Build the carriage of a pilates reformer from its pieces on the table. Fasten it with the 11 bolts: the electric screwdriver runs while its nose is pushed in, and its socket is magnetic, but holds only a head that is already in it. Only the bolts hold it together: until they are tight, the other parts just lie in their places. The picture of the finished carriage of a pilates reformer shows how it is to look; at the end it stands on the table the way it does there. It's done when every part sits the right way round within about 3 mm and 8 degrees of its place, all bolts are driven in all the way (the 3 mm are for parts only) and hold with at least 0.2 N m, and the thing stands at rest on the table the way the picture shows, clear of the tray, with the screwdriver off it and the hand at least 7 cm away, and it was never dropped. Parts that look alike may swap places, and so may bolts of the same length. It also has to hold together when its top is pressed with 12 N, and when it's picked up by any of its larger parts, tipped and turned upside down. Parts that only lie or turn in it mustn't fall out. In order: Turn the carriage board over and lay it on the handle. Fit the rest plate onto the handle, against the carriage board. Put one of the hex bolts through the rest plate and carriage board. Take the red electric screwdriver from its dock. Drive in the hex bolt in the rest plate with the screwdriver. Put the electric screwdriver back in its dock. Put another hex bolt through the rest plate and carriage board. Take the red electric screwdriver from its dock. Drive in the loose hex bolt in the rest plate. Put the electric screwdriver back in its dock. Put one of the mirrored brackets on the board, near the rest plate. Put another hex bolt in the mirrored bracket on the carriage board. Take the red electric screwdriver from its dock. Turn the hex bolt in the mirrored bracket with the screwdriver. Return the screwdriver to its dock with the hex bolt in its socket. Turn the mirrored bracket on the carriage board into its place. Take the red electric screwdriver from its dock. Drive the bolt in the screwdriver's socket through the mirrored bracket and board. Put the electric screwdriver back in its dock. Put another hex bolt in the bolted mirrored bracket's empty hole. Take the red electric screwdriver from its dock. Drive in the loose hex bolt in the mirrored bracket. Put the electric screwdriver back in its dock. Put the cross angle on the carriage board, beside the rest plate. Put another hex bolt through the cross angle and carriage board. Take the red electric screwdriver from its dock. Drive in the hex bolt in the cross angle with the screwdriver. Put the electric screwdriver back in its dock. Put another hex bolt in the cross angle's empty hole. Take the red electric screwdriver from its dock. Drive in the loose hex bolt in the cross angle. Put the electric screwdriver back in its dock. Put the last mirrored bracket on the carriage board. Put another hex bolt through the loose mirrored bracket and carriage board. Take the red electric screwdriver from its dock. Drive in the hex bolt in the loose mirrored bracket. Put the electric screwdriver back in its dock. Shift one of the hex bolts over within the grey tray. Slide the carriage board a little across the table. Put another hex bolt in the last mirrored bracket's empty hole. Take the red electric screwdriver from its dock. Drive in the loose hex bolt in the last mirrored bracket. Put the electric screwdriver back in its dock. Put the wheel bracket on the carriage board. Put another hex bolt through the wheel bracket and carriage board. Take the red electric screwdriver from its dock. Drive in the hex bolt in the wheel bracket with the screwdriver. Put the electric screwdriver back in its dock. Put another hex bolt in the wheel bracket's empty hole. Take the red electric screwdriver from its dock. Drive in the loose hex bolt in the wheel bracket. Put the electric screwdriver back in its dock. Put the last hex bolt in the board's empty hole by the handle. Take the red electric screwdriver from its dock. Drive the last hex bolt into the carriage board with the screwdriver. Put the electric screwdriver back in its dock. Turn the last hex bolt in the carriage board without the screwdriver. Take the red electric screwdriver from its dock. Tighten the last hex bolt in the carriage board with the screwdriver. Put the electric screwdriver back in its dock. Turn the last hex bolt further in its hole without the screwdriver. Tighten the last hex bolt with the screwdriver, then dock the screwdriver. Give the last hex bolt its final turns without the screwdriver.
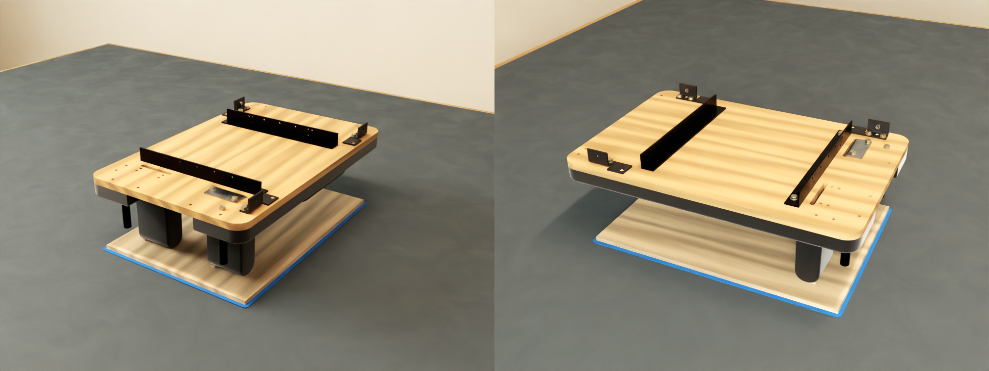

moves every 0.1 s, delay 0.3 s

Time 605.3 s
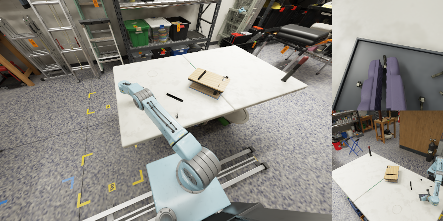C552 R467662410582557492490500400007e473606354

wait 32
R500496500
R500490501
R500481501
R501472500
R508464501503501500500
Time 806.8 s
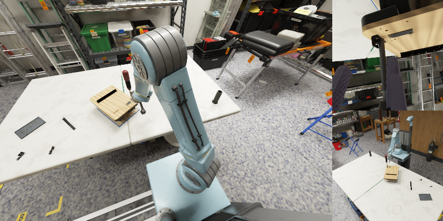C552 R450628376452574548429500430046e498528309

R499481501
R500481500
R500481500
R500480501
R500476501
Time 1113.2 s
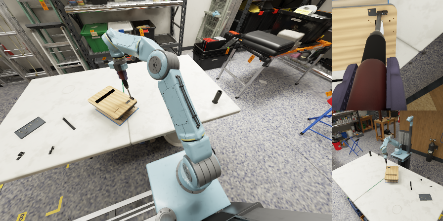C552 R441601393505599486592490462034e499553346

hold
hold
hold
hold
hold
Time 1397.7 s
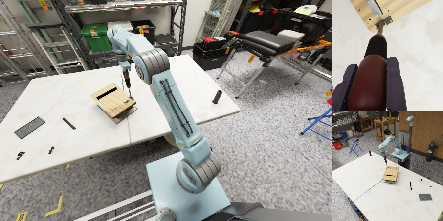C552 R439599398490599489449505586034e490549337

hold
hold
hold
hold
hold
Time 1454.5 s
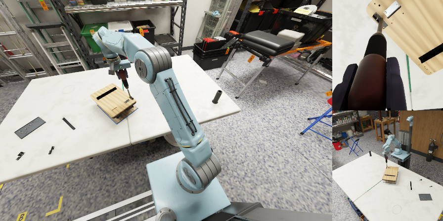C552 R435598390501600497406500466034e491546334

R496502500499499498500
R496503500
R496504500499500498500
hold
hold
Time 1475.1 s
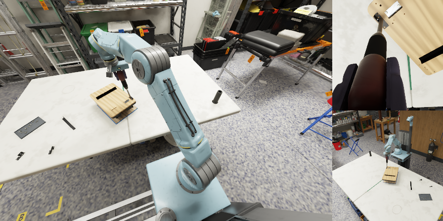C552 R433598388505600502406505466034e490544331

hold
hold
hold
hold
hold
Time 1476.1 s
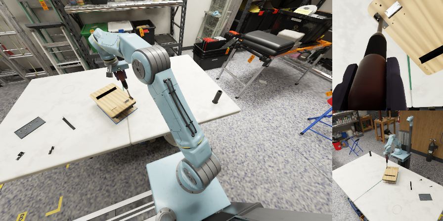C552 R434598387505600502406505467034e490544331

R500501499
hold
hold
hold
hold
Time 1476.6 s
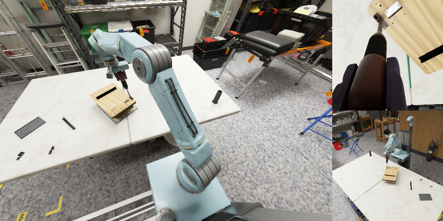C552 R434598387504600504406505466034e491542329

hold
hold
hold
hold
hold
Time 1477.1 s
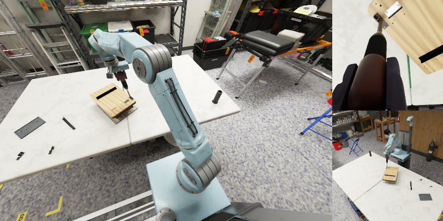C552 R434598387504600504406505466034e491542329

hold
hold
hold
hold
hold
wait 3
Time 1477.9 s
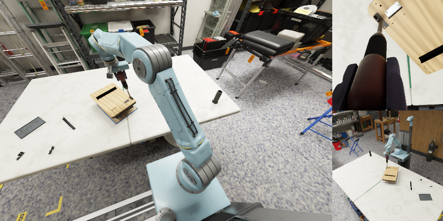C552 R434598387504600504406505466034e491542329

hold
hold
R499501500499500501515
R499502500499500501514
hold
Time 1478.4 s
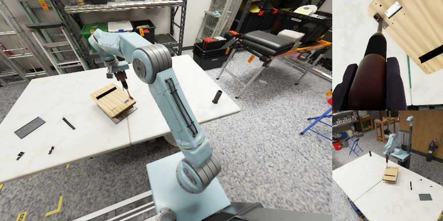C552 R434598387504600504406505466034e491542329

hold
hold
hold
R499500499
hold
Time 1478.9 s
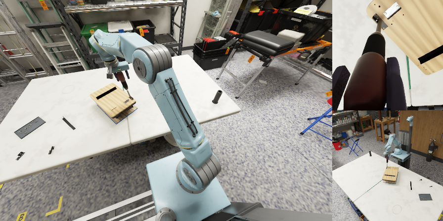C552 R434599387503600503406504466048e491543330

R498498498
R498496499
R498493500
R499494500
R499495500
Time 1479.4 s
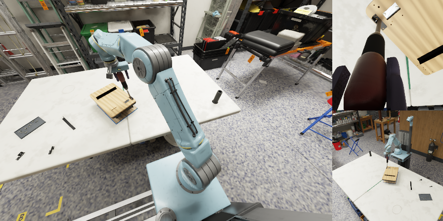C552 R433599386503600503406504466048e491543330

hold
hold
R500500500
hold
hold
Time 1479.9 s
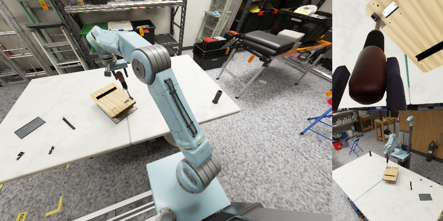C552 R432596386503600503406504466048e491543329

hold
hold
hold
hold
hold
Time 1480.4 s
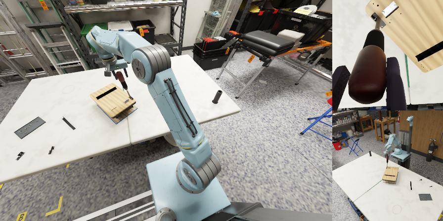C552 R432596386503600503406504466048e491543329

hold
hold
hold
hold
hold
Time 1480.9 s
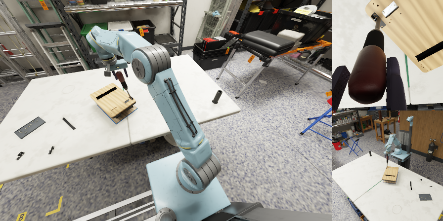C552 R432596386503600503406504466048e491543329

hold
hold
hold
hold
hold
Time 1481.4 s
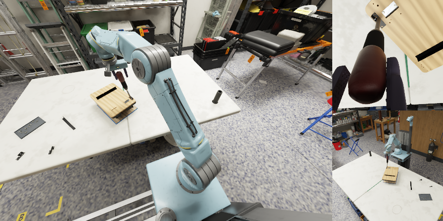C552 R432596386503600503406504466048e491543329

hold
hold
hold
hold
hold
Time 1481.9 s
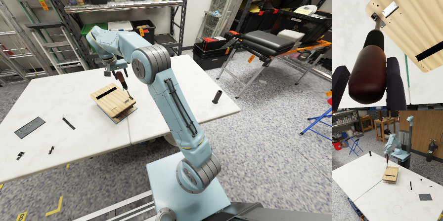C552 R432596386503600503406504466048e491543329

hold
hold
hold
hold
hold
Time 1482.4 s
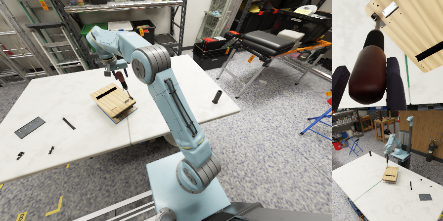C552 R432596386503600503406504466048e491543329

hold
hold
hold
hold
hold
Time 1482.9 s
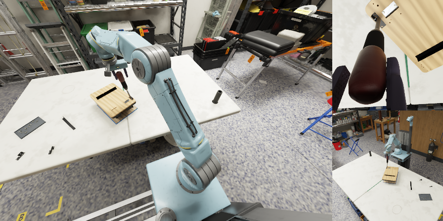C552 R432596386503600503406504466048e491543329

hold
hold
hold
hold
hold
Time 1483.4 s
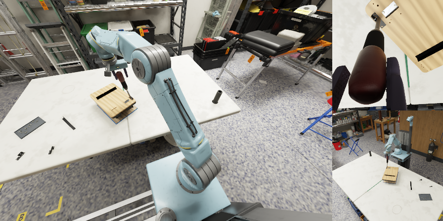C552 R432596386503600503406504466048e491543329

hold
hold
hold
hold
hold
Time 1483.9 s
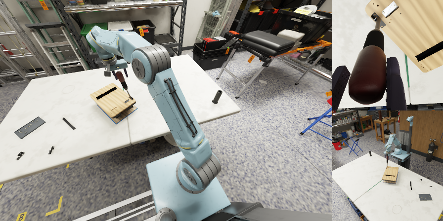C552 R432596386503600503406504466048e491543329

hold
hold
hold
hold
R500496499
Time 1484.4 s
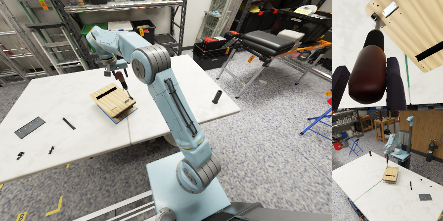C552 R432596386503600503406504466048e491543329

R500490499
R500483499
R499478499
R499474498
R498471498
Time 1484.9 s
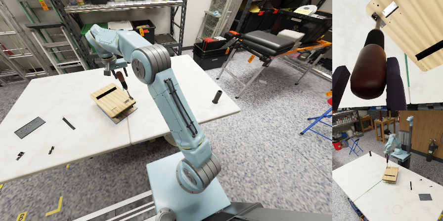C552 R432594386503600503406504466048e490543329

R499472499
R499477499
R499480500
R500483501501499500500
R505489501503497504500e515488497
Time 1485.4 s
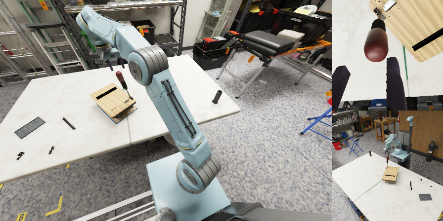C552 R432580385503600503406504466048e488543328

R510493498507494508500e536472491
R513493497509493510500e545467487
R511496495511492512500e548468484
R512498495513491513500e549471481
R514497493514491513500
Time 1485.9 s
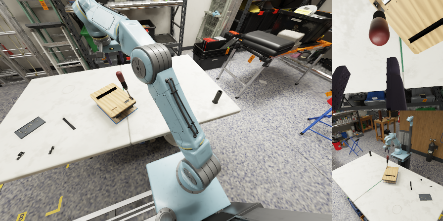C552 R434572385497600509408501462048e493539327

R515498493515490513500
R516499494516490513500
R517500495516491513500
R516503495515492512500
R516506496515493511500
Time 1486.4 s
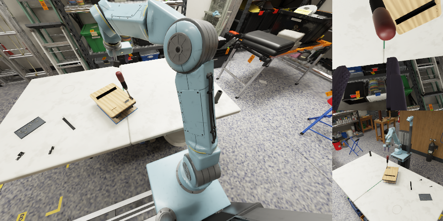C552 R441571382472591530417492446048e518524315

R515508497515493510500
R514515497514494509500
R512525497513495507500
R511530498512496506500
R509538498510497505500
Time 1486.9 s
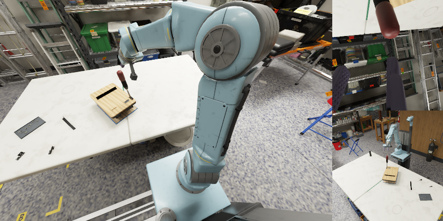C552 R449573379448571547428493431048e530517298

R506546498506498504500
R501552497
R499553499501500501500
R498554500
R499553500
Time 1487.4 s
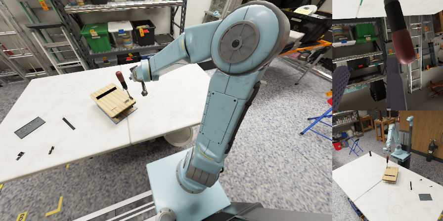C552 R455592378438555556433500426048e538519306

R501550499
R501547499
R496539503
R490533509
R486524512
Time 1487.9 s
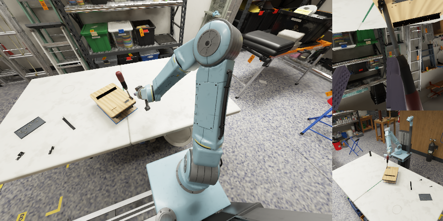C552 R455621378437554556433500426048e535530329

R486515512
R489509509
R493506506
R496503504
R497502503
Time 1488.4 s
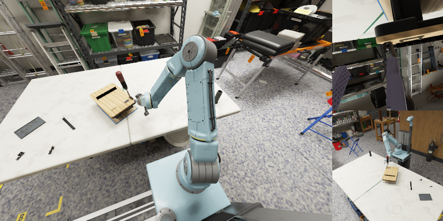C552 R450637382437554556433500426048e529543345

R499501502
R500500501
hold
hold
hold
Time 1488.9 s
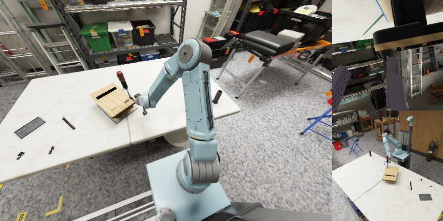C552 R447639384437554556433500426048e527545347

hold
hold
hold
hold
hold
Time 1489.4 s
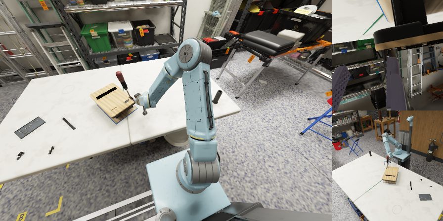C552 R447638384437554556433500426048e527545347

hold
hold
hold
hold
hold
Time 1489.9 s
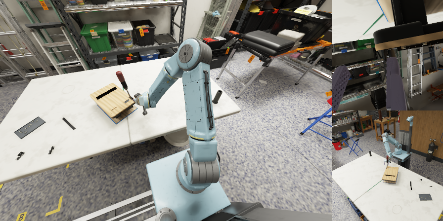C552 R447638384437554556433500426048e527545347

hold
hold
hold
hold
hold
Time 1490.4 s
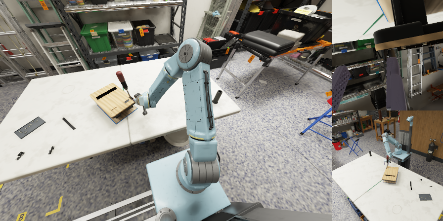C552 R447638384437554556433500426048e527545347

hold
hold
hold
hold
hold
